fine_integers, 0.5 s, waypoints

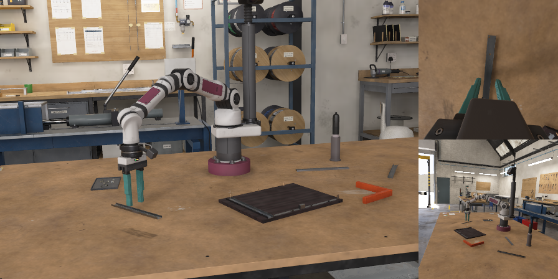R 394 -381 36, 0 0 -100, -64 77 0, 33. Camera 1698 -378 447, -97 17 -18, 18 98 -3
39448,-38076,3594,10718,-29525,-38,3315

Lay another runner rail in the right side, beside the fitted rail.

39436,-38072,2973,10696,-29560,28,3116
